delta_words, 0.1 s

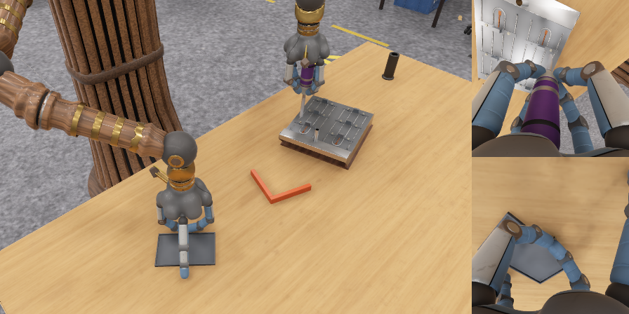R -124 863 655, -1 100 0, 100 1 4, 0, tips 0 -7 163, 133 0 167, 0 7 163, -133 0 167. L 209 678 1057, 5 100 1, -82 5 -57, 18, tips 0 19 177, 24 0 178, 1 -18 177, -15 0 177. Base. Camera 1630, 0 68 74, 100 0 0

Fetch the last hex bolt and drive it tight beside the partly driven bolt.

R down 1 away 1 tipaway 0t500502499i500500500m500497498r500500500 L up 1 close 15t503484491i463499473m508523484r509499496 B500500500
